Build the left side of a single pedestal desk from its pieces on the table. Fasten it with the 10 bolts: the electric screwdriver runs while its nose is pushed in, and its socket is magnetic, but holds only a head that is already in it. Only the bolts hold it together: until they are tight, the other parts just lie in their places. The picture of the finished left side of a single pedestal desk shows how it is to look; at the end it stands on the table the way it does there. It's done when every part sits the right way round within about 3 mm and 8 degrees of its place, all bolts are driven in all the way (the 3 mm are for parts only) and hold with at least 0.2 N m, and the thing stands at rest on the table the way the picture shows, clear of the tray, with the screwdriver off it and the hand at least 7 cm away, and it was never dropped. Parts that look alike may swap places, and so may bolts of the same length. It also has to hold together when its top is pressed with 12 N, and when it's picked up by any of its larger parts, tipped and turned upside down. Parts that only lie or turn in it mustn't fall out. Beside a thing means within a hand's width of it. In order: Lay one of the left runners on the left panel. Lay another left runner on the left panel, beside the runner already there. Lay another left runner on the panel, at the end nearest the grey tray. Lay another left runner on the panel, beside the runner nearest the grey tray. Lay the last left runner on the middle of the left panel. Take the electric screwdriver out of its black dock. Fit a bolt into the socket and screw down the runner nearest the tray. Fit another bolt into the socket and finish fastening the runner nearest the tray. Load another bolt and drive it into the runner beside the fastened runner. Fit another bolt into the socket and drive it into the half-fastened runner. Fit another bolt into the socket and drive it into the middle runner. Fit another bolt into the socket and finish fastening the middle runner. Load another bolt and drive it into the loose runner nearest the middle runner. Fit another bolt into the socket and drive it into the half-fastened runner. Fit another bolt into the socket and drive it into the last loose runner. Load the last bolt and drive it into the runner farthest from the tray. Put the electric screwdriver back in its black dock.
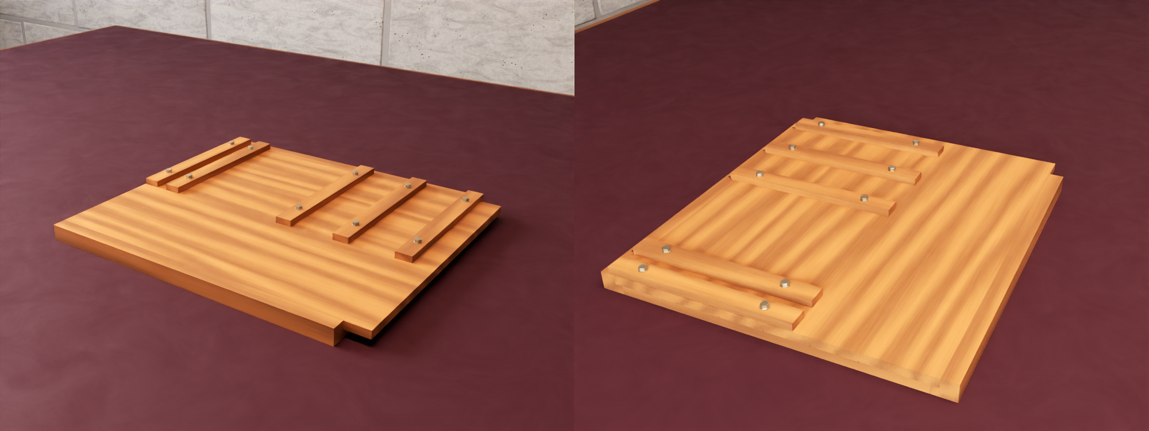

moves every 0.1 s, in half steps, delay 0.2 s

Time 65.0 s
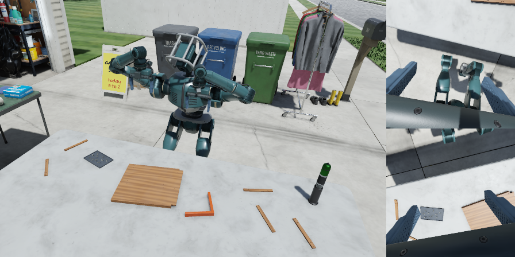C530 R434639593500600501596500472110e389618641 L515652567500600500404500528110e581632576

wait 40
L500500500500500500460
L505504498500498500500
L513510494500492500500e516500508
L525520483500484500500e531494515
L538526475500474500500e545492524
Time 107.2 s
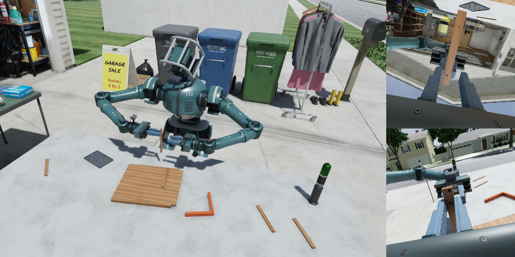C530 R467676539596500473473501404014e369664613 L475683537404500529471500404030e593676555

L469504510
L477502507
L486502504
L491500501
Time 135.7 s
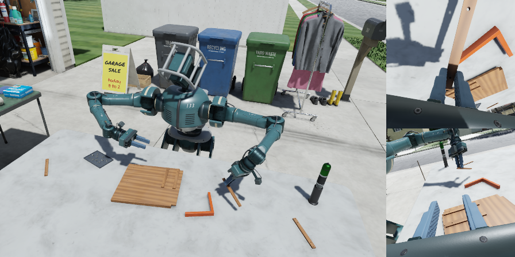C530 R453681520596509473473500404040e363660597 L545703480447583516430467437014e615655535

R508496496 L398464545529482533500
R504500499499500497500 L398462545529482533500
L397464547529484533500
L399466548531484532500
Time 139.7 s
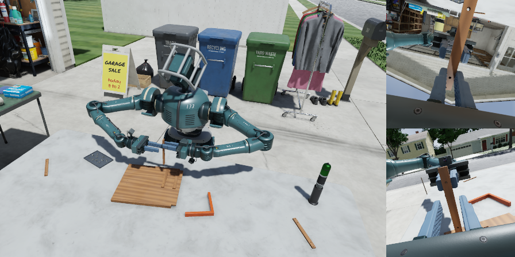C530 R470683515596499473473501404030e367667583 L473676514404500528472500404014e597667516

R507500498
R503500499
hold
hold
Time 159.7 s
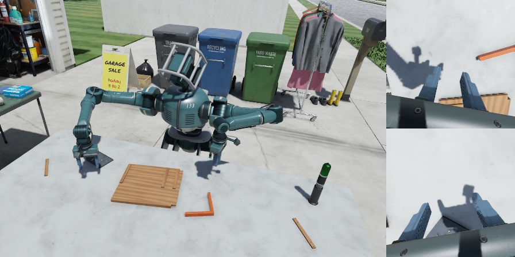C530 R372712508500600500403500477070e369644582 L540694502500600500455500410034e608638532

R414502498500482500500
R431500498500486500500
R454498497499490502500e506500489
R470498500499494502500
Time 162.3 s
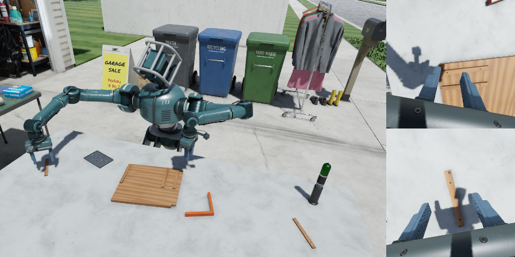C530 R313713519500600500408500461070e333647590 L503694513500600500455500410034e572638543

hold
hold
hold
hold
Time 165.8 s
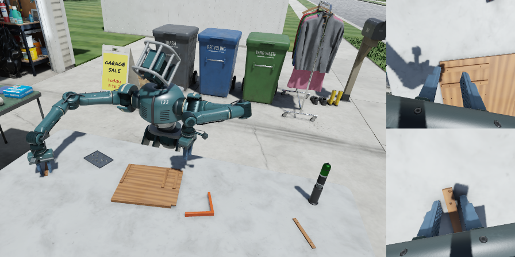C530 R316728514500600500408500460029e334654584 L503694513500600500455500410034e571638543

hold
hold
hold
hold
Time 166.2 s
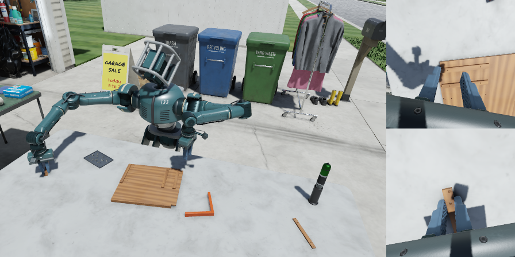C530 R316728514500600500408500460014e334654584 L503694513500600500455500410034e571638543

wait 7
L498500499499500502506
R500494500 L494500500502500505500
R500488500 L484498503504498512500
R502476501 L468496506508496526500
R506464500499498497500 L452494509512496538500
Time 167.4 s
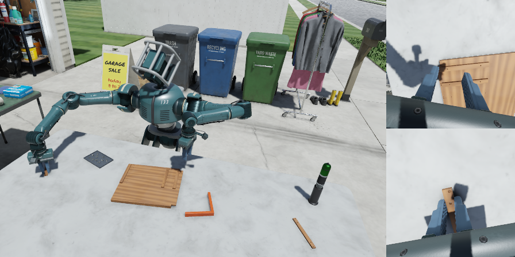C530 R316727514500600500408500460014e334653584 L501693514496600502456500410040e572639543

R520456503498496493500 L437490510515494549500
R537456504496492488500 L427486511519494557500
R558456505494488479500 L420484513522494565500
R576460505490486473500 L418482512525494570500
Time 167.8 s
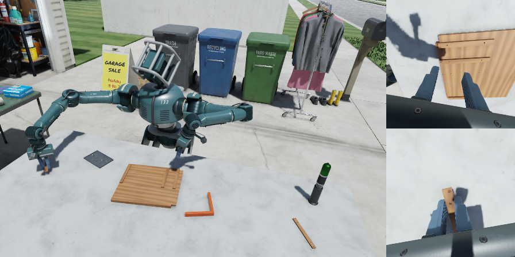C530 R320718515504600498410503458014e333650587 L489692516463592511460495408040e575645545

R589466505488482468500e489494532 L421480509525494568500e509530505
R597466506486480466500 L423480509526494566500
R605468508485478463500 L422476511525494568500
R608468512481478462500 L424474512525496568500
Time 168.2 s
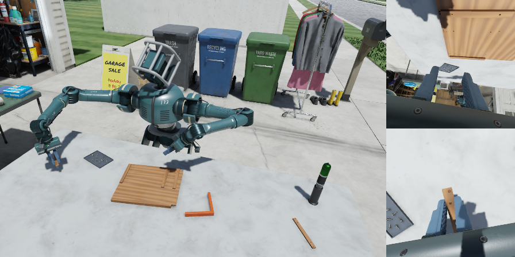C530 R338710516526596492418518446014e331649594 L472688518424560523467495406040e577651545

R608468512479480463500 L431476510525496562500
R604466510480482466500 L440480507522496552500
R609466508478482465500e492510523 L454484503517498542500
R611466508477482462500 L468488502512498532500
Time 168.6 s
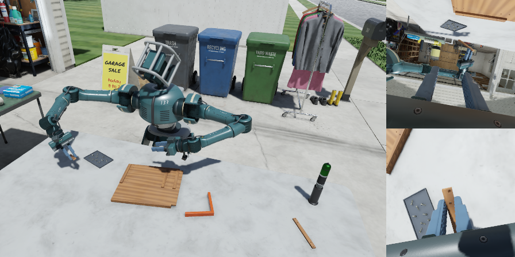C530 R360703518551584485433528431014e328652601 L457683520406517528471498404040e574660540

R607466507474484464500 L481492500508498520500
R604468506474486466500 L491496501503500510500
R606464507474486466500
R607460507472486465500
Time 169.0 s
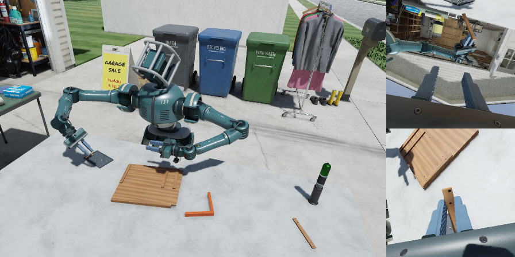C530 R383696520573565479450529419014e327655605 L452681520404500528472499404040e571664536

R603460508469488466500e499516497
R597464508471492467500
R597464508469492466500 L500502500
R598464510469492466500
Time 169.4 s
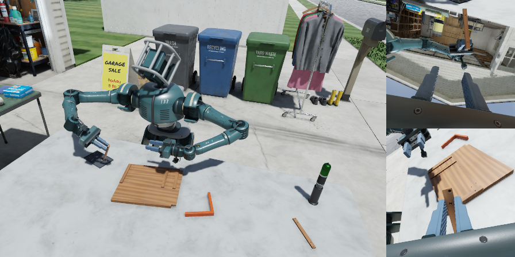C530 R405687522588541474464521409014e327659604 L452681520404500528472499404040e571663536

R596462510471494469500
R586464508472498471500
R576470507475498474500e510540470
R561478506480498478500
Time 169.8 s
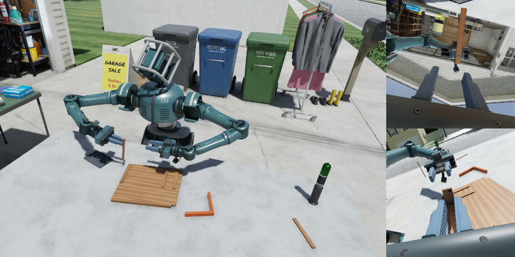C530 R425680524595514473471508405014e328667599 L452681520404500528472499404040e571664536

R541484503487500487500
R522490503492500491500
R510496501
hold
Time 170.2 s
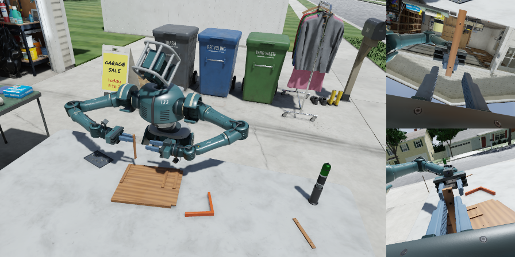C530 R434676525596500472472501404014e330673595 L452681520404500528472499404040e571665536

R500500500 L500500500
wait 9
L500500500500500500490
L495502502
L488502504
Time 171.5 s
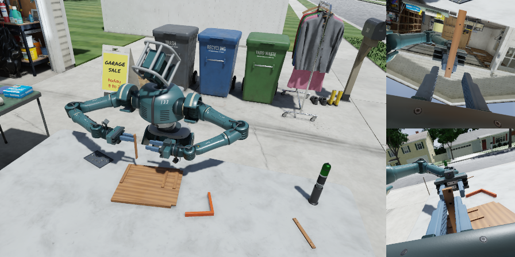C530 R435676525596500473473501404014e331674594 L452681520404500528472499404040e571665536

L477506507
L468508508502500501500
L461508510
L458508511
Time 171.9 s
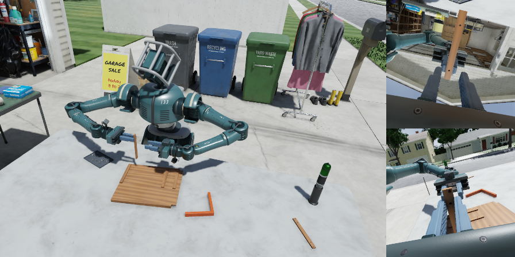C530 R435676525596500473473501404014e331674594 L448682521404500528472499404030e568666533

L459508509e470506475
L463508509
L472506507
L478504507
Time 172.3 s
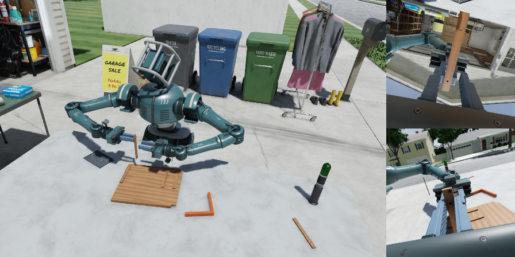C530 R435676525596500473473501404014e331673594 L440684523404499528472500404030e562668528

L486500504
L493498502
hold
hold
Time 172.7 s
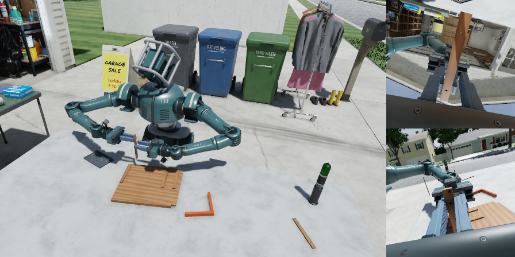C530 R435676525596500473473501404014e331673594 L436685525404500528472500404030e559669527

L500500500502500501470
hold
hold
hold
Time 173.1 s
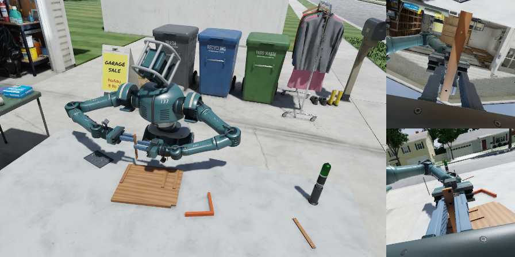C530 R435676525596500473473501404014e331673594 L436684525404499528472501404021e559669527

hold
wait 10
R500500500500500500520
hold
hold
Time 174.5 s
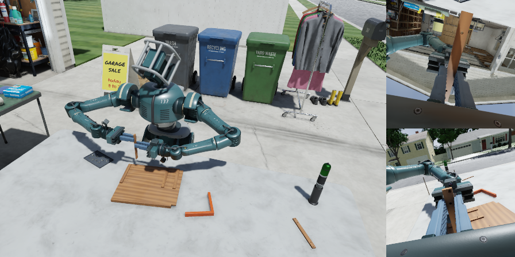C530 R435676525596500473473501404014e331673594 L436684525404499528472501404014e559669527

hold
hold
hold
R497500501 L503500499
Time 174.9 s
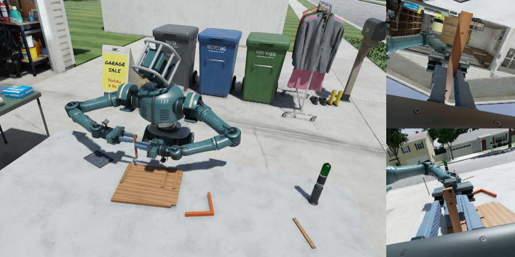C530 R435676525596500473473501404034e331673594 L436684525404499528472501404014e559669527

R493500502 L505500498
R484500505 L510502497498500499500
R470500509499500502500 L516502495497500497500
R455502514500500506500 L519506494491500495500
R442506520502500513500 L515510493482502490500
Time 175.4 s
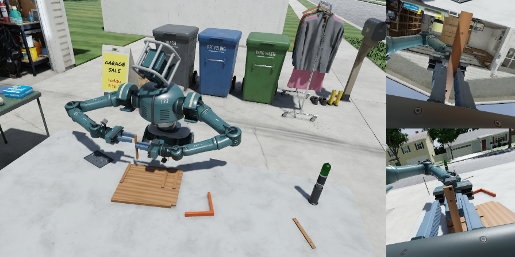C530 R431676526596500473473501404034e329673598 L438685524404500528472500404014e561668528

R437512523504498525500 L504518495472504482500
R432518525506498538500 L492526497460506474500
R431526529508498549500 L483532500452508469500
R430530531512498559500 L474534502448512465500
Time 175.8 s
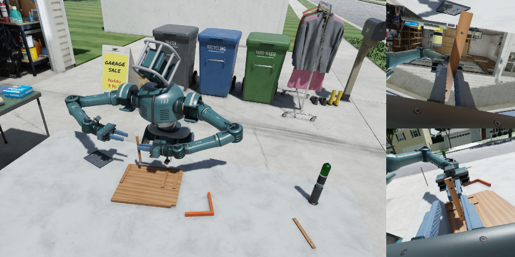C530 R418678531595518473473498404034e326665609 L439689523406518529469484406014e561661527

R430532531512496563500 L470534502447516465500e429392472
R428530530513496568500 L470536502447520463500
R425528534515496568500 L472536501448524461500
R422528537515494573500 L472536501448528459500
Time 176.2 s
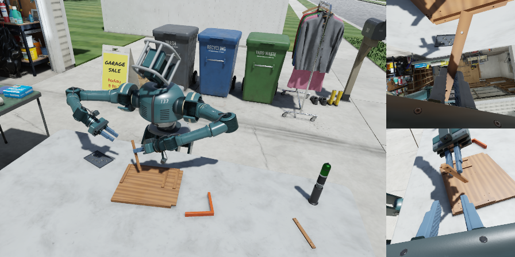C530 R403685537578559478477495403034e325657615 L433696523418551526451461422014e547640521

R419528538515492573500 L472534501451532458500
R421524534515492568500e504470482 L473532499455536457500
R426520532517492563500 L475532500459538459500
R432516532516492558500 L475532500462542455500
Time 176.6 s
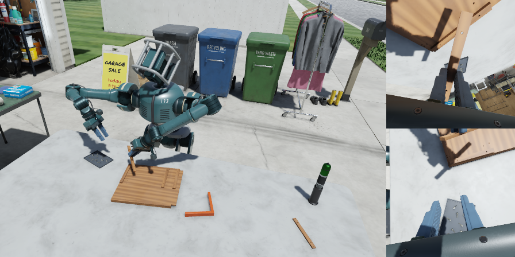C530 R386690545539591489483495402034e326652614 L427703523444580518423457452014e521619523

R447512526514494547500 L476528502467542455500e374474541
R462508519509494535500e505488485 L476524502471542456500
R477506511506496521500 L480522502476540460500
R490502505503498510500 L485518501482534466500
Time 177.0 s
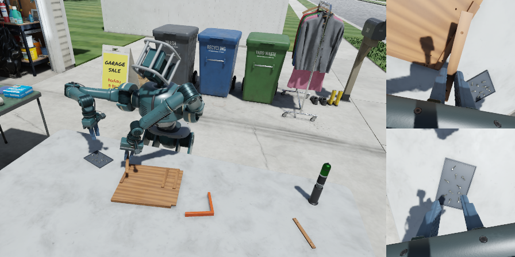C530 R374693550505600498488499401034e327649610 L422709523478597508403478489014e494613530

L487516500488526475500e444520508
L492510499493518483500
L496506499497510490500e485516495
hold
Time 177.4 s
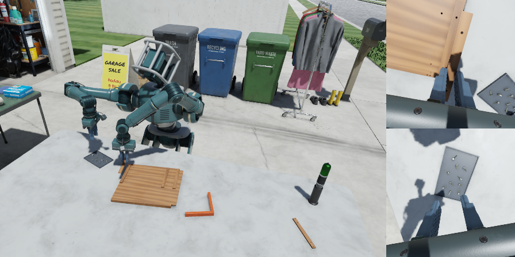C530 R372693551501600500489500401034e327648610 L419712522499600501401498510014e482616533

hold
R500500500499500502500 L500500500
hold
hold
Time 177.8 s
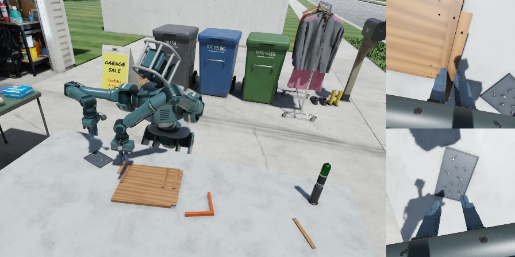C530 R372693551500600500489500401034e327648610 L419712522500600500401500512014e481617532

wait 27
L506504496e506506494
L514508490e516510484
L526514486e525514477
L532520481
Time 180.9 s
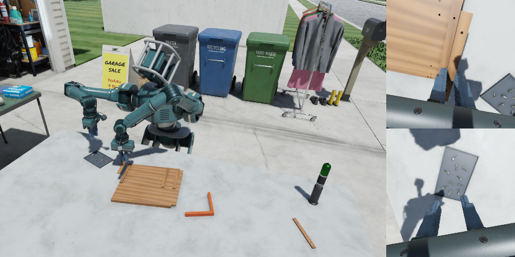C530 R372693551500600500489500401034e327648610 L420713522500600500401500512014e483618531

L534528480
L532530481
L522528486
L511522491e507518486
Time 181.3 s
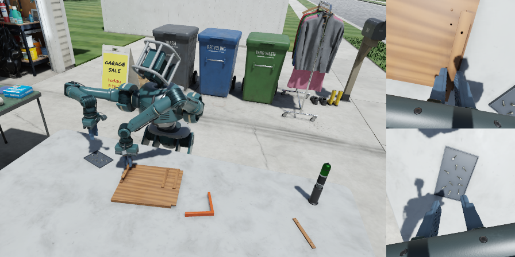C530 R372693551500600500489500401034e327648610 L427718518500600500401500512014e488620527

L503514497
L500508500e504514489
L500504500
hold
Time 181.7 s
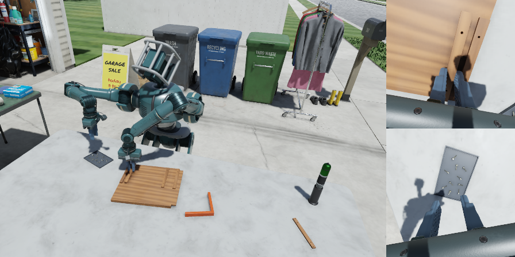C530 R372693551500600500489500401034e327648610 L429722516500600500401500511014e489623524

hold
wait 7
L500502500
L500506500
L499510502
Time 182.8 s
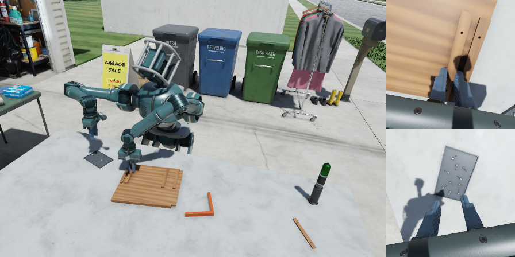C530 R372693551500600500489500401034e327648610 L429722516500600500401500512014e489624524

hold
L502504501
L499502502
L497502501
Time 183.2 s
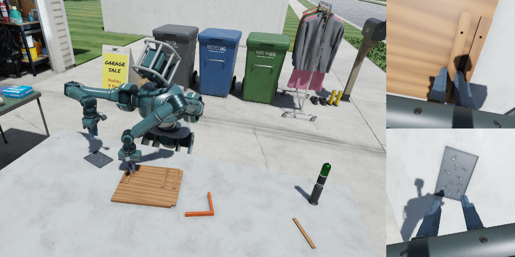C530 R372693551500600500489500401034e327648610 L429723517500600500401500512014e489625524

L496502499
hold
L499504497
L501504496
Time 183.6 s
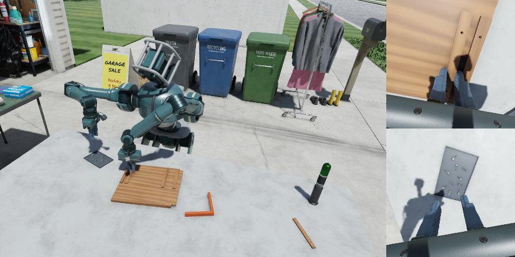C530 R372693551500600500489500401034e327648610 L428724517500600500401500512014e488625524

L501504498
L500506500
hold
hold
L500508500
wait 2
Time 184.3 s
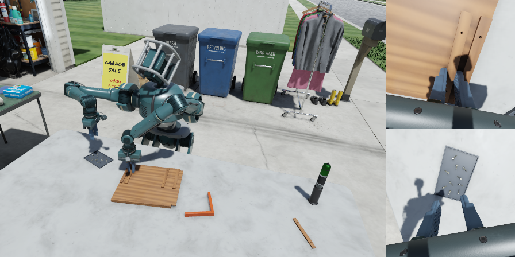C530 R372693551500600500489500401034e327648610 L429724517500600500401500511014e489625524

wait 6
L500508500500500500515
L500508500500500500503
L498500499
L498488499
L498478499
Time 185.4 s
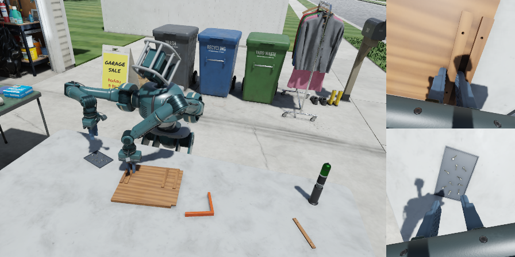C530 R372693551500600500489500401034e327648610 L428724516500600500401500511017e488625524

L500470500
L498464499
L499460502
L500460500500500500540
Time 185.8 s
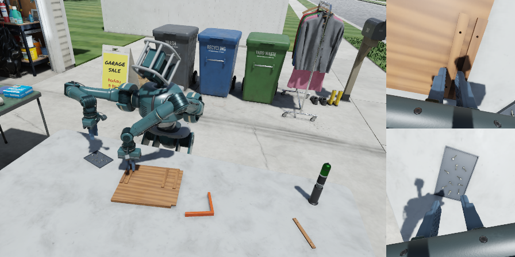C530 R372693551500600500489500401034e327648610 L428718516500600500401500512017e490622524

L498466499500500500540
L498476499500500500540
L500488500500500500533
hold
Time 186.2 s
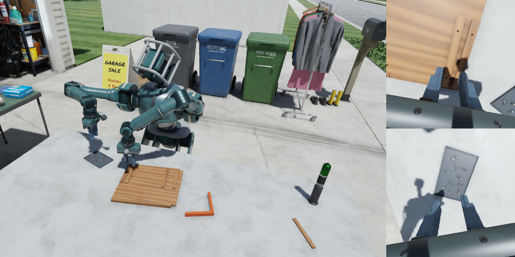C530 R372693551500600500489500401034e327648610 L428711516500600500401500512036e493619525

hold
hold
hold
hold
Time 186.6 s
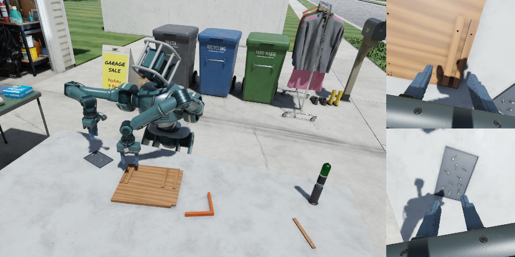C530 R372693551500600500489500401034e327648610 L428711517500600500401500512060e493619526

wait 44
L500500500500500500510
L508500496
L517502493500498500500
L535502484e525492500
L553500476500496500500
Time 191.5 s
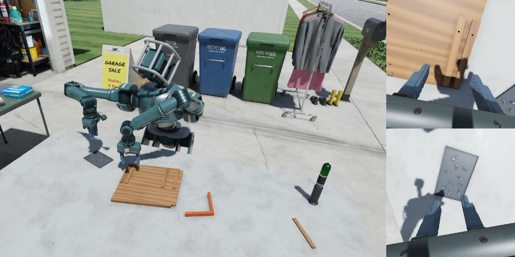C530 R372693551500600500489500401034e327648610 L430711516500600500401500511070e494619525

L572500468500494500500
L588500460500494500500e593516477
L596502455501494498500e607534471
L598504453501494498500e610544476
